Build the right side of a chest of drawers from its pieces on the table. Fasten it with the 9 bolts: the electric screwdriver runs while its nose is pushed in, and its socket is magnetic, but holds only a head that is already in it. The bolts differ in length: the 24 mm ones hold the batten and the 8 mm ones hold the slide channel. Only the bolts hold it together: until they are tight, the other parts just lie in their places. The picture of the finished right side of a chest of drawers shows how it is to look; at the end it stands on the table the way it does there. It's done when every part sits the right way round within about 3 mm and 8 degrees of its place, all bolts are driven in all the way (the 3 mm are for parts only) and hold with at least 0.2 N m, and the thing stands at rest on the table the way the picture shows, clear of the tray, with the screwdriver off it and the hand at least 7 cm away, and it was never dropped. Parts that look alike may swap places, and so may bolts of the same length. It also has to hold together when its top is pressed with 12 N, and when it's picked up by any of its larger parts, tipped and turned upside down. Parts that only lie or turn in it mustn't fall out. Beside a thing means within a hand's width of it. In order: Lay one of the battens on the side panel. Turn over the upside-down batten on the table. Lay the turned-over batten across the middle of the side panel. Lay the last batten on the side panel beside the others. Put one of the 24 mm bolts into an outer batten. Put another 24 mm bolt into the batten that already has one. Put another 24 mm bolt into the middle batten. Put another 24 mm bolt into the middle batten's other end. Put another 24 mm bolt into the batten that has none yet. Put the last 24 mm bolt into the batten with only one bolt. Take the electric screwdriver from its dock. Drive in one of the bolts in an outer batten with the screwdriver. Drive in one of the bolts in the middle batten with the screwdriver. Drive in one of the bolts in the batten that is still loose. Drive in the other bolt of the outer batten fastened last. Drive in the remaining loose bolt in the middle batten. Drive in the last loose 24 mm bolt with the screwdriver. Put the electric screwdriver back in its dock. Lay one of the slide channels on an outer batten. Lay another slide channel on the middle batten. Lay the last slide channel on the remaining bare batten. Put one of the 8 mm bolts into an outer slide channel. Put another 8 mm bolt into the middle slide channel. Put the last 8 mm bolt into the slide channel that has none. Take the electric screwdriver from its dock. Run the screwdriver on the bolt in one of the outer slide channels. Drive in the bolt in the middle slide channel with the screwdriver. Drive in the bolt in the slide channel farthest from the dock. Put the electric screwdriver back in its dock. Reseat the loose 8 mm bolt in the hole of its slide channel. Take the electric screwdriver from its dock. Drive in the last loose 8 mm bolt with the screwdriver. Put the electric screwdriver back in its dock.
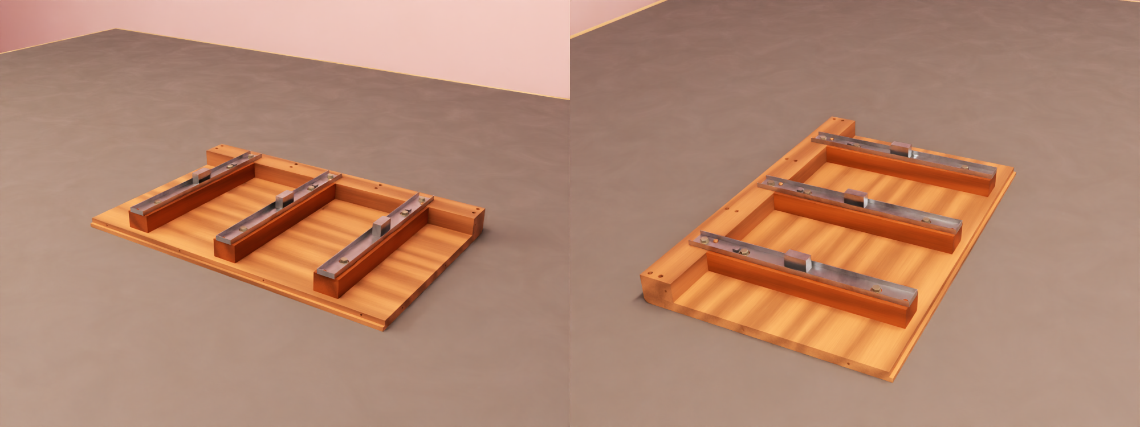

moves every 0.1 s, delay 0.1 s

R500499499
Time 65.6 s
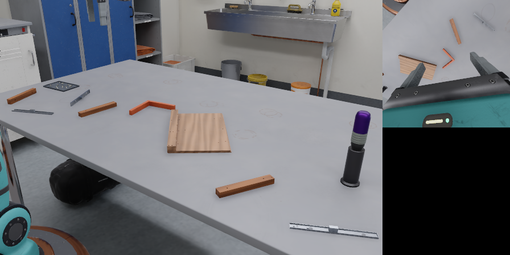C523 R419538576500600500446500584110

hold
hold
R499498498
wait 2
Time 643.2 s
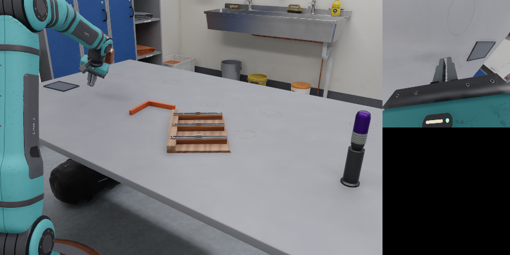C523 R392611634466586538409460511006

R554498460487520501500
R552498461487520501500
R552497461487520501500
R551499461487520500500
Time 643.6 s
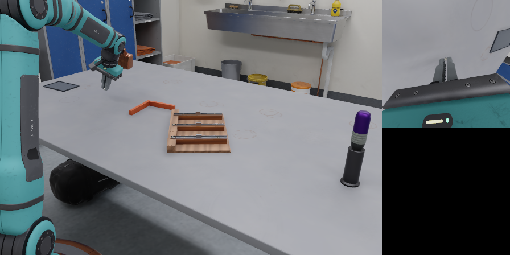C523 R411611620472591531416461538006

R552499460487521499500
R552499459488521499500
R552498459488521499500
R553498459489521499500
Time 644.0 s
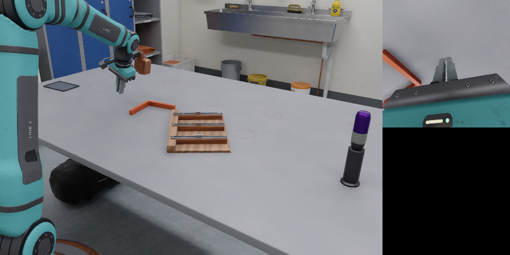C523 R429611606479595524429468563006

R552497460489522498500
R552498460490522497500
R551497459490522497500
R552496458490521496500
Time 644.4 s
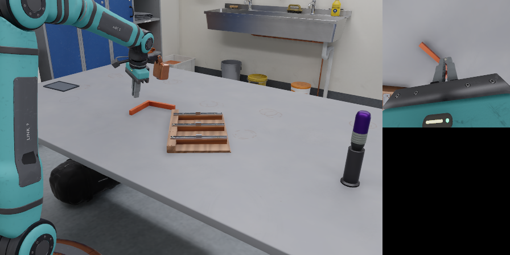C523 R447611592485597516448478583006

R552495458490521496500
R553495458491522496500
R554496458491522496500
R553496459492522495500
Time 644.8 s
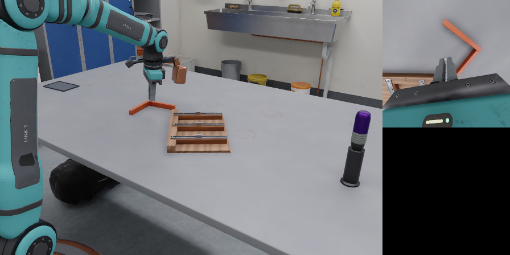C523 R465610577491599508471490595006

R549497463492520495500
R542499470494517495500
R529506480496511496500
R516512488498506498500
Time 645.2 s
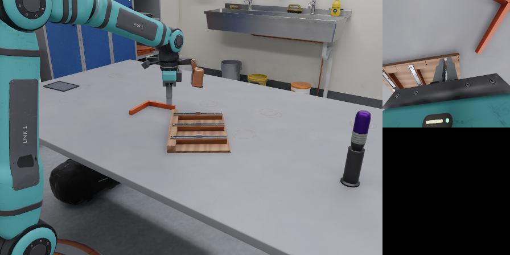C523 R482609564497600501496499600006

R506514495
R501510498
R500505499500500499500
R499501499
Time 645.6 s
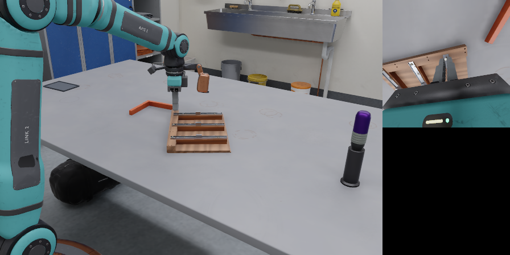C523 R486614561499600499501501600006

hold
R500499499500500500500
hold
hold
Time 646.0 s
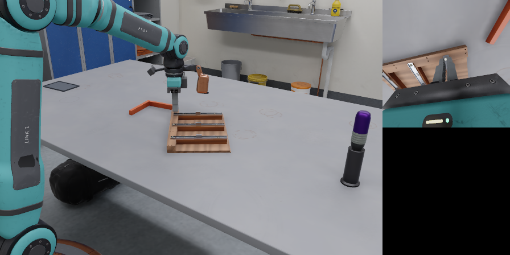C523 R486614561500600499501501600006

hold
R499498499
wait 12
R500500499
R501502499
R501504499
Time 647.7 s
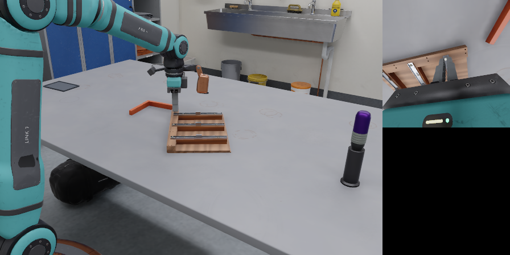C523 R486614561500600499501501600006

R501504499
R501502499
R501501499
R501501499
